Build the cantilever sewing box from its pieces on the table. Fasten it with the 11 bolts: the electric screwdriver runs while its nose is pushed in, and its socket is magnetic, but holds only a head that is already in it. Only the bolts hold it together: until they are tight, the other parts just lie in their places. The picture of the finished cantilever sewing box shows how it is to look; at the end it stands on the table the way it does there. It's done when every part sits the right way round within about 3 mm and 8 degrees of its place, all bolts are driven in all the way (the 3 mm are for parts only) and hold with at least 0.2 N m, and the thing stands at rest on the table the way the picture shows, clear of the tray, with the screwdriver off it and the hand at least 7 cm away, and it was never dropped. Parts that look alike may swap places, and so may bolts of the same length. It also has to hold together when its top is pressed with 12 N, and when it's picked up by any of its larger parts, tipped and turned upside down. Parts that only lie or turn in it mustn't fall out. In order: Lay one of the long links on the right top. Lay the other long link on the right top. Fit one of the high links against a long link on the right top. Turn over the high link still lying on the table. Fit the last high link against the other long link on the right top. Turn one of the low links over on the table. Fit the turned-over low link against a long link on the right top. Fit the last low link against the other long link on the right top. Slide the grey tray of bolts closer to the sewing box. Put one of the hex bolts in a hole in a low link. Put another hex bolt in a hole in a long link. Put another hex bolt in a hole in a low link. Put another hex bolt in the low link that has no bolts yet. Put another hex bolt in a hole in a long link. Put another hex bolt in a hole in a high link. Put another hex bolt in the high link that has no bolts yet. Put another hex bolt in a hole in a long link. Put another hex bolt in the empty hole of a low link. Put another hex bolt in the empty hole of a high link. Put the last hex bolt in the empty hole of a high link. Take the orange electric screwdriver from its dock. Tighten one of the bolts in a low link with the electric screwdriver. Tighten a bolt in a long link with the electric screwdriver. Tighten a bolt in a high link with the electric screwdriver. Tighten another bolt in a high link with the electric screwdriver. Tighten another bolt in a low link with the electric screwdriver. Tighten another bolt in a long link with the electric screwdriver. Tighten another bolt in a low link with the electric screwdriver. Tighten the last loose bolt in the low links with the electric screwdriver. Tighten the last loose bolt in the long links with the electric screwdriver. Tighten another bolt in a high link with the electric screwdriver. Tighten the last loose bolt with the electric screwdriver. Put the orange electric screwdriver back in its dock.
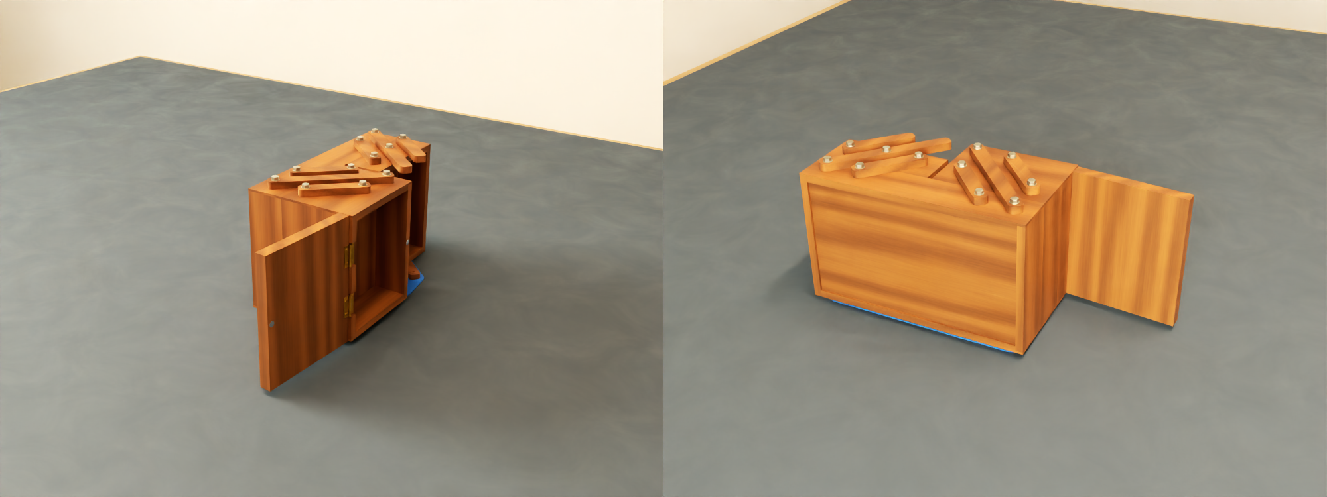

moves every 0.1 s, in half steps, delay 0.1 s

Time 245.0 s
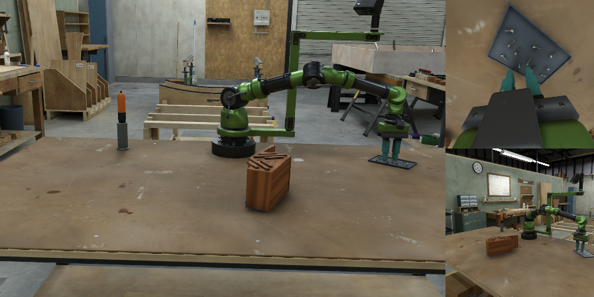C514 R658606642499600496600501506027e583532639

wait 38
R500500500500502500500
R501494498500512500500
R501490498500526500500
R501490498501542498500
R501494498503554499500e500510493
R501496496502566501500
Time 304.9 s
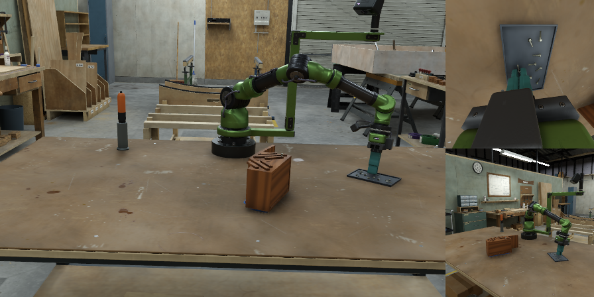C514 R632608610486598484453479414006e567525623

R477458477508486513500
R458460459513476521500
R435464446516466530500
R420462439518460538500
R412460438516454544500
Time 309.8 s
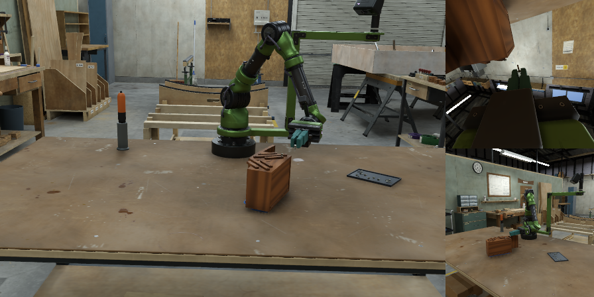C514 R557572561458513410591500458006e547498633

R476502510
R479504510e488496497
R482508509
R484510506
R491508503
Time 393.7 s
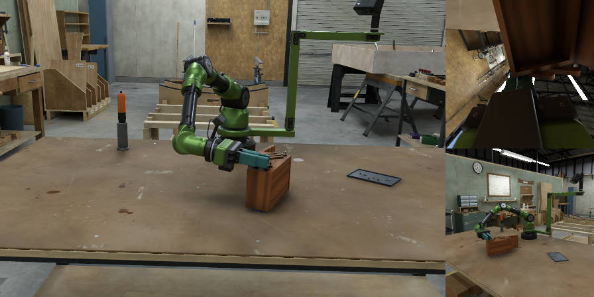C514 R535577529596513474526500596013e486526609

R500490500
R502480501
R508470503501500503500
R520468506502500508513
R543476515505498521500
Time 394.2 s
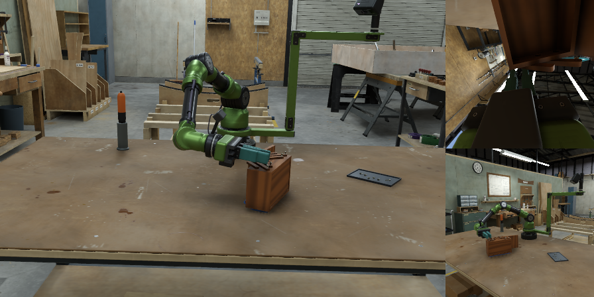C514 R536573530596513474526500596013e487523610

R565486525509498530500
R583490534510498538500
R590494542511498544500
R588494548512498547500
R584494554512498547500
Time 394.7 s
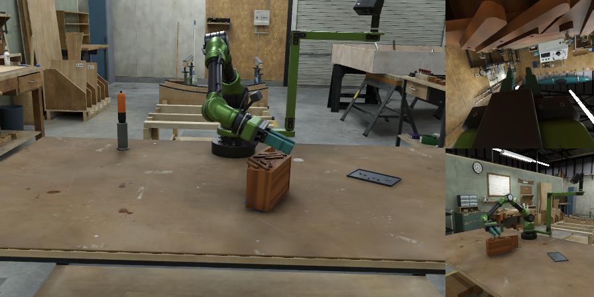C514 R554569537588542478525500597026e502506617

R582494558510498546500
R580494561510498546500
R580496561512498547500
R581498559512498547500
R583498556510498546500
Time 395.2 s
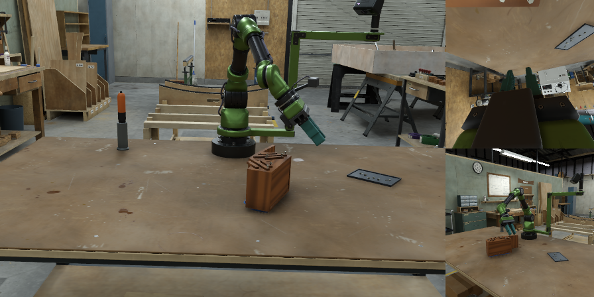C514 R576568552562577485523500597026e523493631

R586500555510498543500
R589500550509498537500
R590502549509498533500
R591506547506498526500
R592512545504498519500
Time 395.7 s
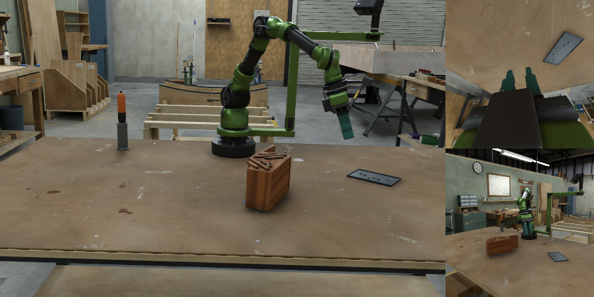C514 R601568568528596494521500598026e546496635

R592518545502498511500
R592526545501498506500
R585540545
R578552545
R568564546499498497500
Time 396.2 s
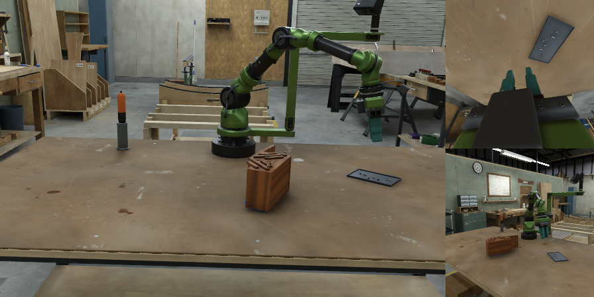C514 R625575580520598496519500598026e561504636

R561574546
R553580543500498500500e531532497
R547580541
R539572536e523532491
R532562531
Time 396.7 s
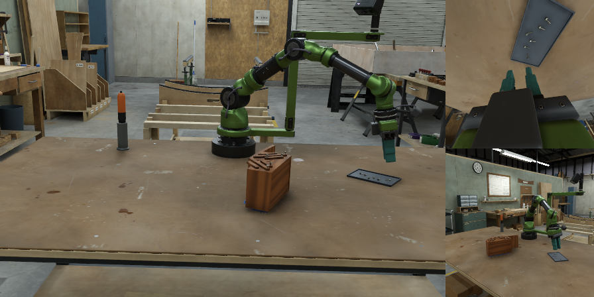C514 R639593590520598496518500598026e568511636

R521548519e512524489
R512536511500498500500
R503520502
hold
R500500500
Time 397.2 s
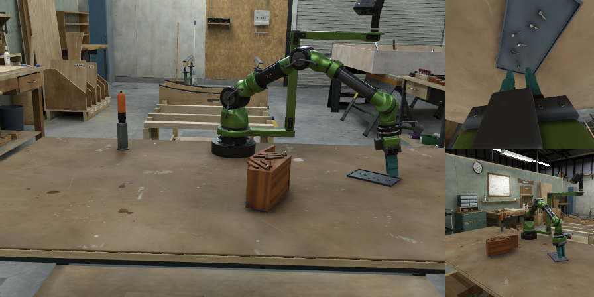C514 R644605595520598496517500599026e572517634

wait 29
R500500500500500500485
R500504500500504500500
R499508497501510498500
R499510497
R501510498500504500500
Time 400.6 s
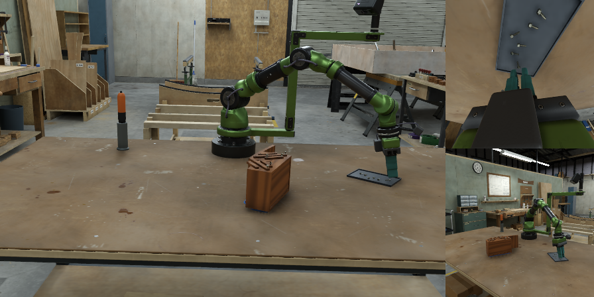C514 R644607595520598496521500598011e572518634

R502510501
R500508500
R500508500
R500510500
R500508500
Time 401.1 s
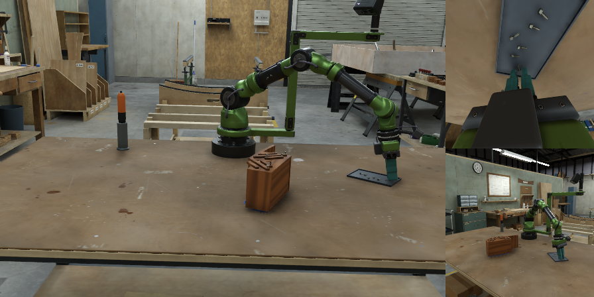C514 R644609595520598495522500598011e573519634

R500508500
hold
hold
R500502500500500500489
hold
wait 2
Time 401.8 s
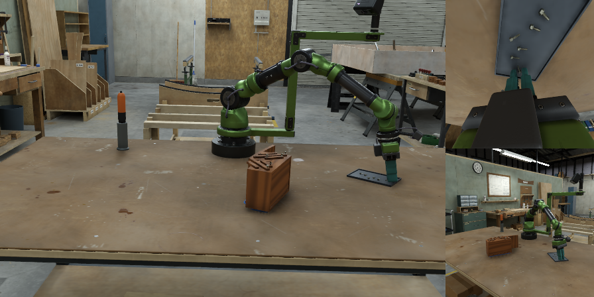C514 R644610595520598495522500598011e573519634

hold
hold
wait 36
R499496502
R499486502
R497470498
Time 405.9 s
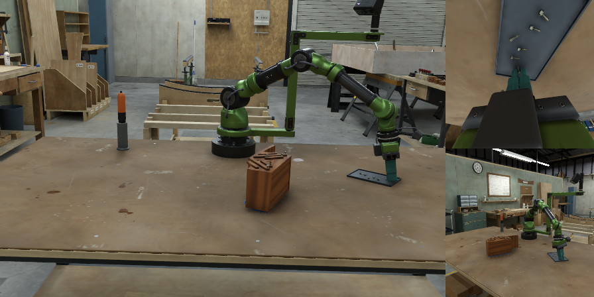C514 R644609595520598495522500598006e573519634

R491458492499498497500
R480444484497498493500
R469434479498498489500
R460424470497500486500
R453420466497500486500
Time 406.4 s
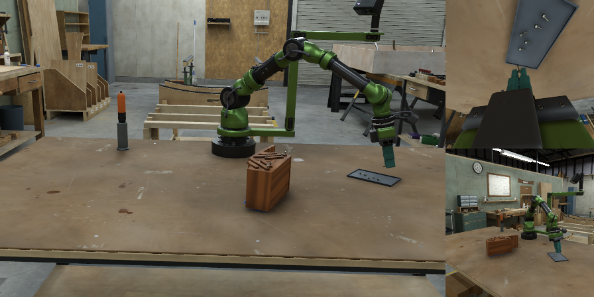C514 R639595591526596494521500598006e566510635

R447420464497498483500
R441424462498498482500
R435428461496498481500
R428438464496498481500
R421452466496498478500
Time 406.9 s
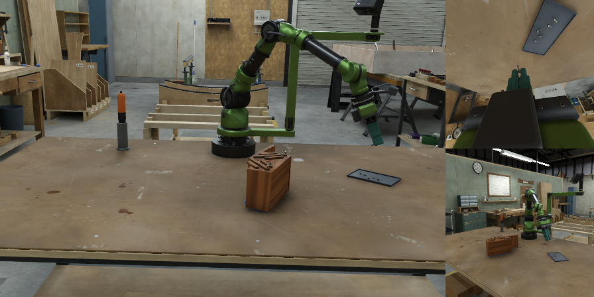C514 R623575581542590491520500598006e547496635

R415466469495496475500
R409476467496496473500
R406482468497496472500
R405490469496496471500e420492497
R404496471496498471500
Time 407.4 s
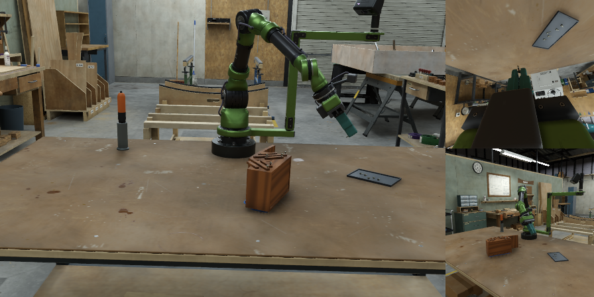C514 R599567573563577490517499599006e526489637

R403500468496498471500
R406502463494496469500
R407502459495496468500
R408502457495496468500e418540461
R409502453494496467500
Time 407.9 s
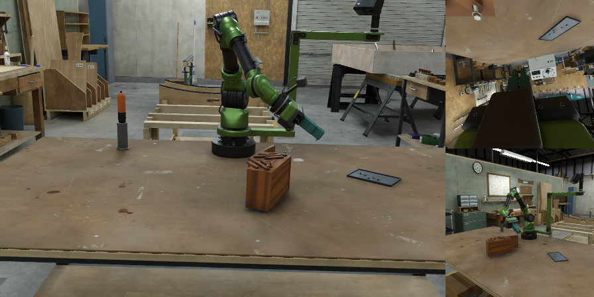C514 R574567564583555488515499599006e507492633

R410504451494496467500
R410508454496496466500
R411508457498496467500
R411506464497498469500
R413506472497498469500
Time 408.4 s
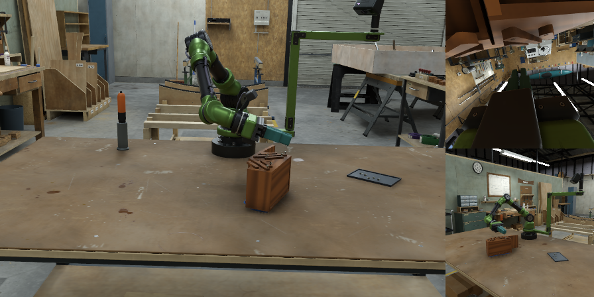C514 R550568552596527490511499599006e485508622

R421506481497498472500
R435510485498498477500
R456516490497498486500
R476520493498498492500
R491512499
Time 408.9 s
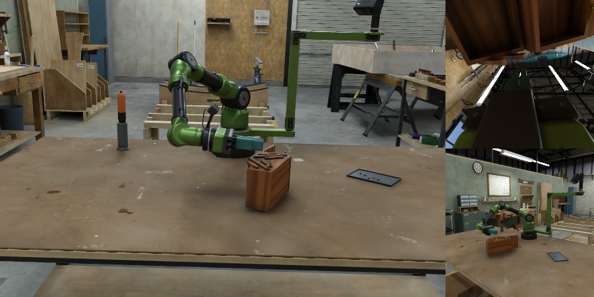C514 R533571547599506491509500600006e473525618

hold
R500500500
hold
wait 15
R500502493
R500504483
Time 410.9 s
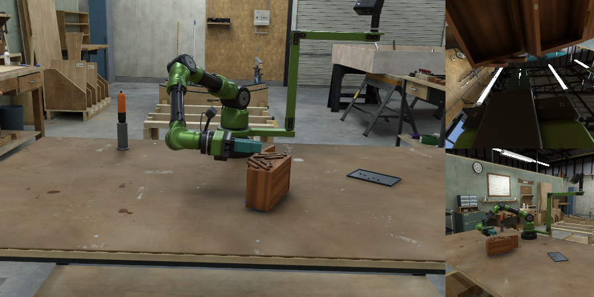C514 R532572547599506491509499600006e472527617

R500504476
R498504474
R498506477500502500500
R499508480
R499508487
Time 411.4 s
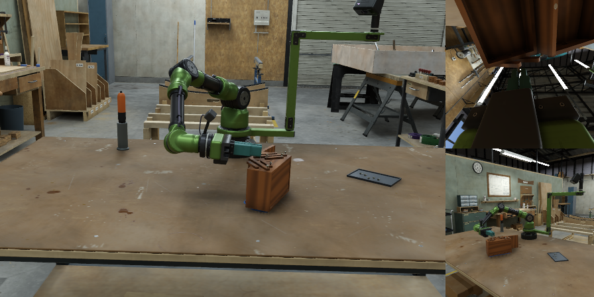C514 R532573542599506491509499600006e474531614

R499506494
R498504499
R500504500
hold
R500502500
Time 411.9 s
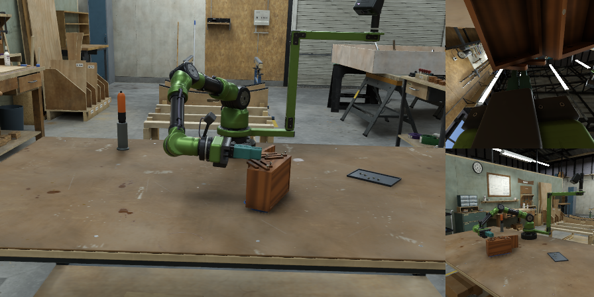C514 R531575540599506491509500600006e474533613

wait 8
R500502500
hold
R500502500
R499502502
hold
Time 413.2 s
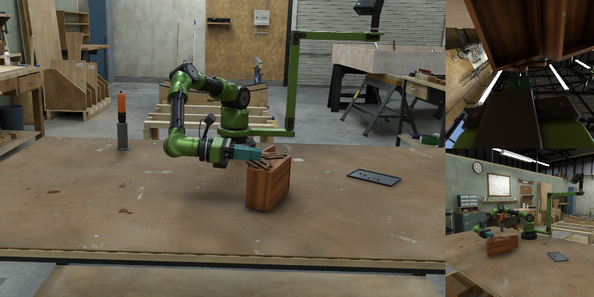C514 R531575540599506491509499600006e474533613

R500502500
R501502498
hold
R500502500
hold
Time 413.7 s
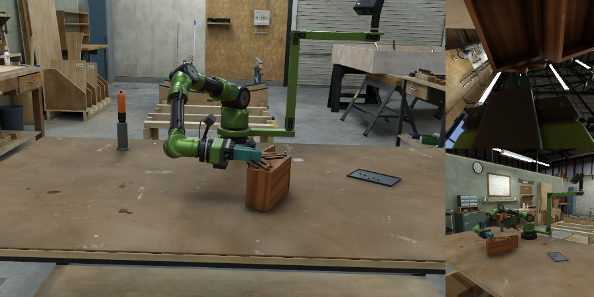C514 R531576540599506491509499600006e474534613

R498504499
hold
R500502500
R500502500
hold
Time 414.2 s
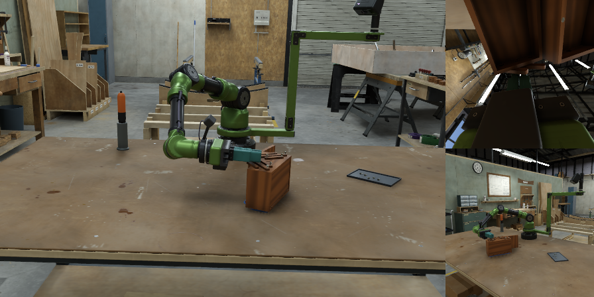C514 R531576540599506491509499600006e474534613

R500502500
hold
hold
hold
hold
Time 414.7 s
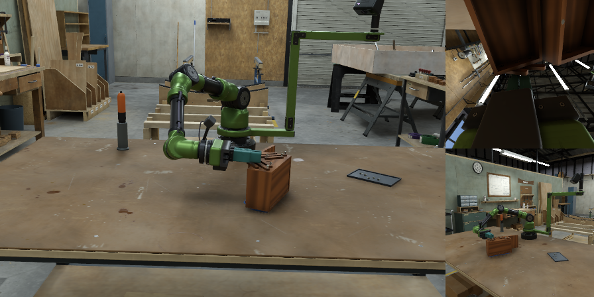C514 R531577540599506491509499600006e474534613

hold
hold
hold
hold
hold
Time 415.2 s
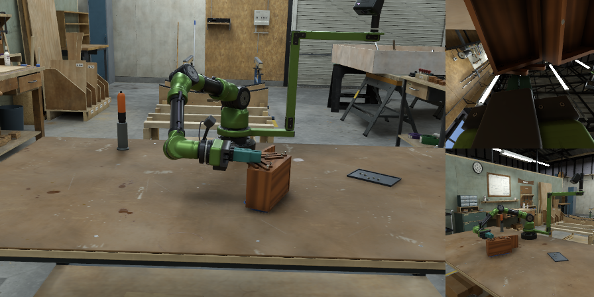C514 R531577540599506491509499600006e474534613

hold
hold
hold
hold
hold
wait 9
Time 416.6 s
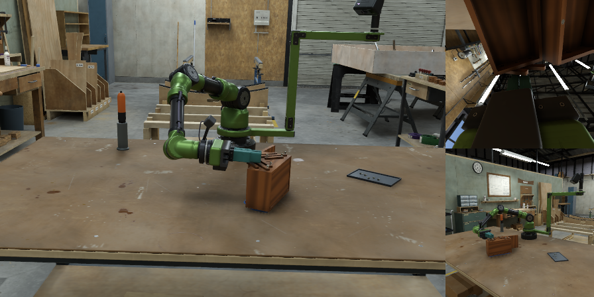C514 R531577540599506491509499600006e474534613

hold
hold
hold
hold
hold
hold
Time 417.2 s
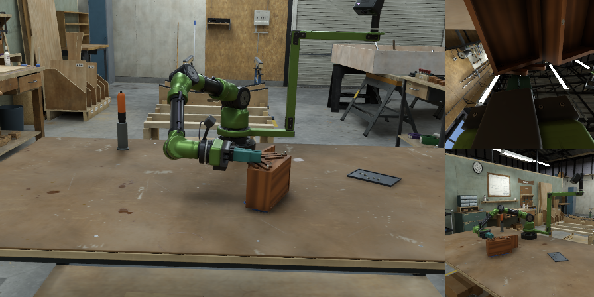C514 R531577540599506491509499600006e474534613

hold
hold
hold
hold
hold
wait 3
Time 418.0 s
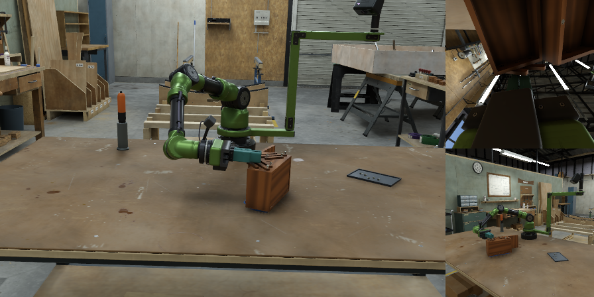C514 R531577540599506491509499600006e474534613

hold
R500500500500500500514
R500500500500500500507
hold
hold
hold
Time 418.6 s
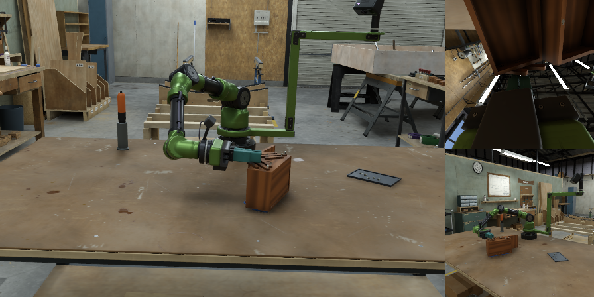C514 R531577540599506491509499600015e474534613

hold
R500498500
R500488500
R503478499
R511470502500500507500
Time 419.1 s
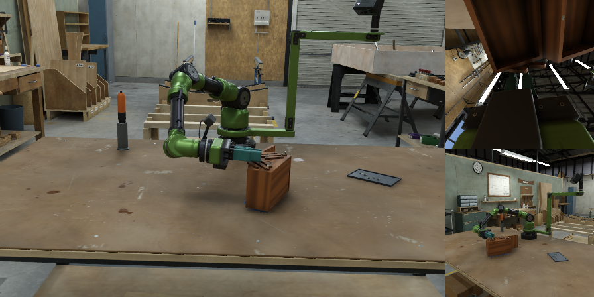C514 R531574540599506491509499600013e474533613

R523470508500500517513
R546476517502500533500
R569486527505498547500
R582492536506496559500e581396530
R586496544506492567500
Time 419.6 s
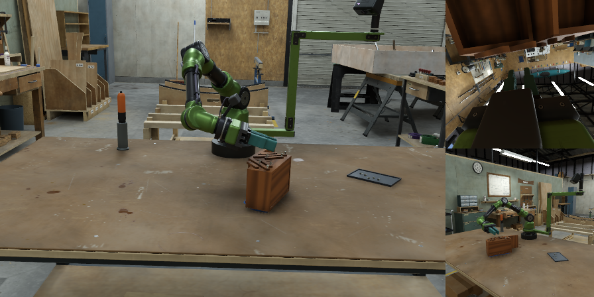C514 R543569544594533492508500600026e483517617

R585496550503486567500
R581492555498476567500
R572494554496462563500
R564494548492450558500
R555498544488442550500
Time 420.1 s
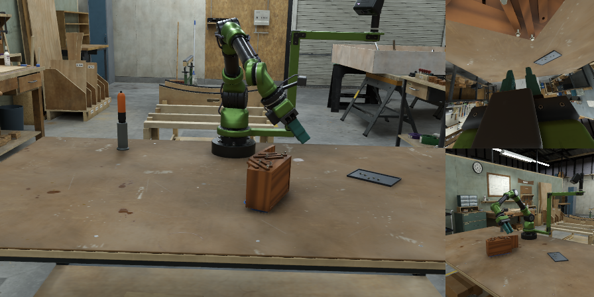C514 R565568558558581509485500599026e509497624

R548498540485436540500
R543500534484432535500
R539500529480430530500
R537500527479428524500
R537500527477426520500
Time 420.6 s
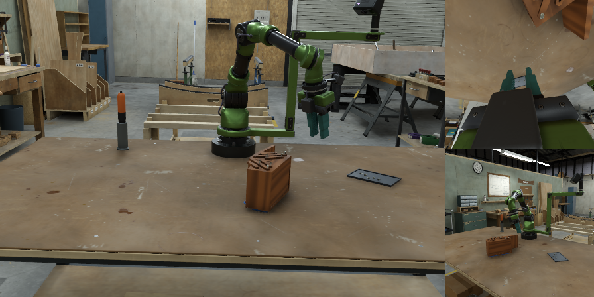C514 R577568568518597517431501572026e525498624

R541500525474426516500
R541500525475426512500
R542498524476426508500
R543498522476426503500
R545500523478426500500e498488518
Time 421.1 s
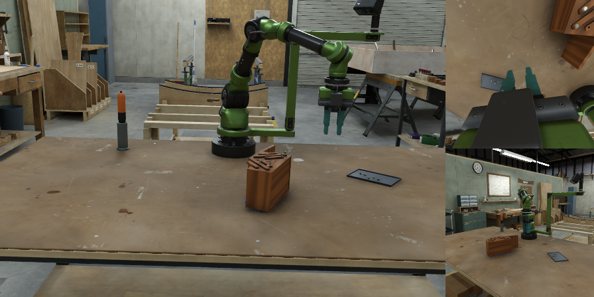C514 R589568575500600497400500504026e534495630

R545502523481426497500
R545504523483424496500
R546504524487422494500
R549508524492422494500
R548510522493422496500
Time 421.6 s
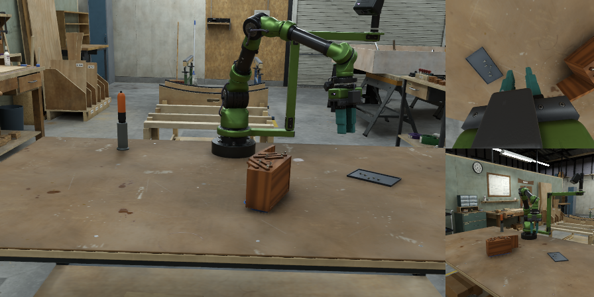C514 R600568581510599486418501443026e532493632

R548514525498422496500
R550516526499422497500
R550524526500422500500
R549532528500422500500e516540458
R549540531501420498500
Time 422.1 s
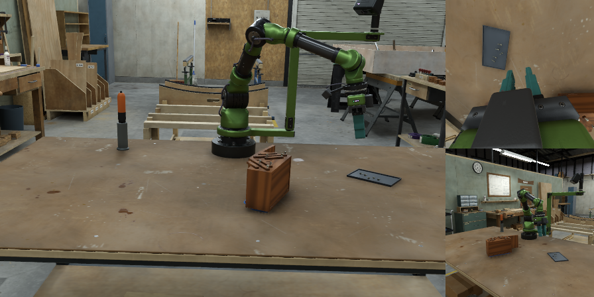C514 R613573588519598496477501403026e534498626

R545548533500420500500
R544558535498422499500
R543566536500422500500
R541572535500422500500
R540572534501426498500
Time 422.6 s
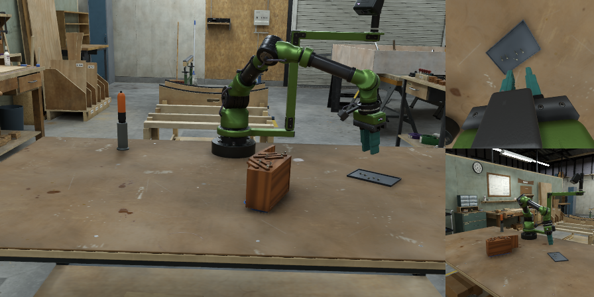C514 R624588597517598511548501412026e542511616

R533568530501436498500
R528560523498450499500
R516548516498466499500
R509534508500482500500
R502516504500492500500
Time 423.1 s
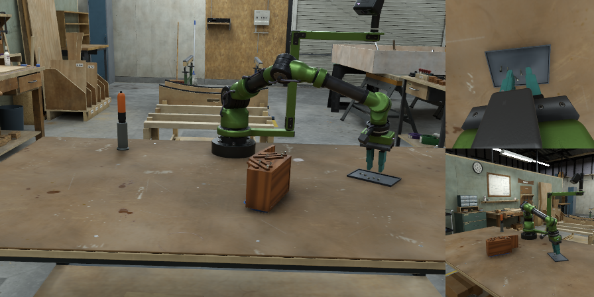C514 R631605603510598518583501445026e554526612

R502504501
hold
hold
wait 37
R500500500501500498485
R498502499508500496500
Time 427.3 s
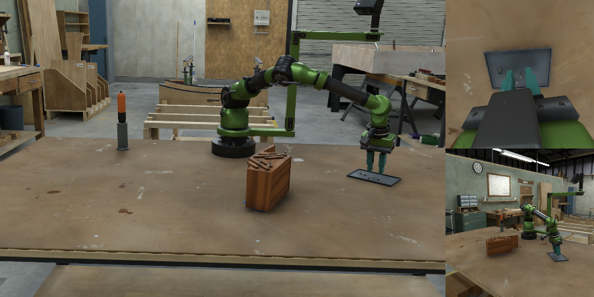C514 R632605603510598518584501445026e554526612

R498504499514500490500
R500504500518502488500e475526473
R500504500518502488500
R501504498513500492500
R500506500
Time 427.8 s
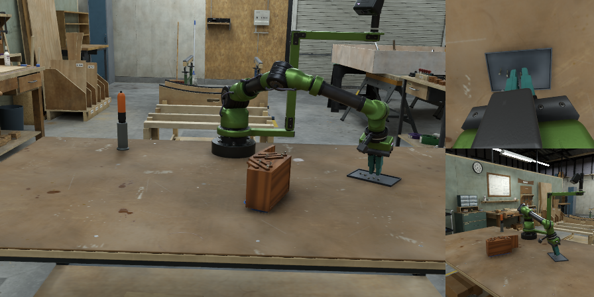C514 R631606603518594529583501445011e550531607

R502508501
R500508500
R500508500
R500510500
R500510500
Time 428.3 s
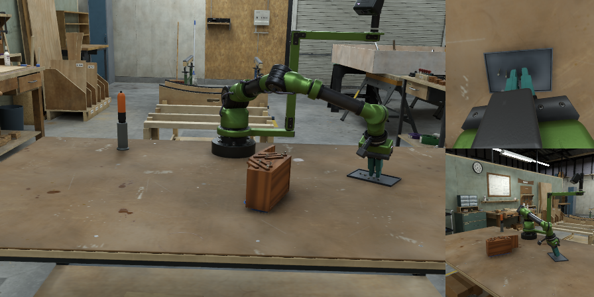C514 R632608603519593531584501445011e549533607

R500508500
hold
R499504502500500500489
hold
hold
hold
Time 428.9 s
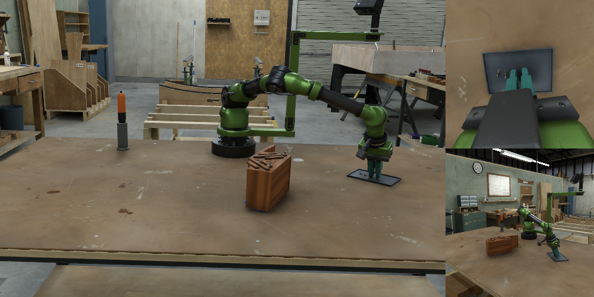C514 R632609603520593531583501445012e549533606

hold
R499504502502500501500
hold
hold
hold
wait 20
